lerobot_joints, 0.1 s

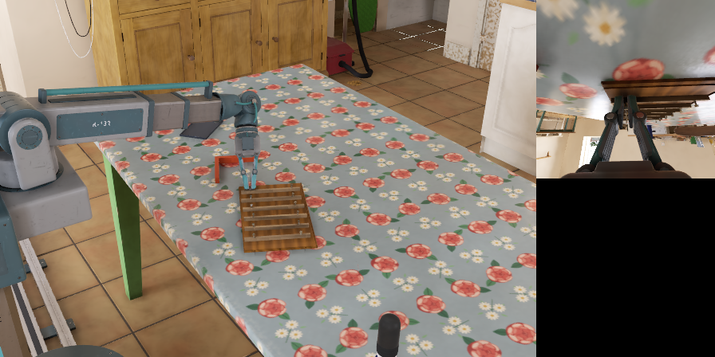R joints -6 78 87 87 -31 -100 123, 605 -53 28, -28 -55 -79, 89 -45 0, 6. Torso joints 605. Base. Camera -124 -1386 914, 44 75 -50, 86 -52 -2
{"j1.pos": -6.4, "j2.pos": 78.4, "j3.pos": 87.3, "j4.pos": 87.3, "j5.pos": -31.3, "j6.pos": -100.1, "j7.pos": 123.4, "grip.pos": 6, "t1.pos": 605.0, "forward.pos": 0.0, "left.pos": 0.0, "turn_left.pos": 0.0}

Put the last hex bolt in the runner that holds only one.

{"j1.pos": -6.4, "j2.pos": 78.4, "j3.pos": 87.7, "j4.pos": 87.8, "j5.pos": -31.3, "j6.pos": -100.0, "j7.pos": 123.4, "grip.pos": 12, "t1.pos": 604.9, "forward.pos": 0.0, "left.pos": 0.0, "turn_left.pos": 0.0}
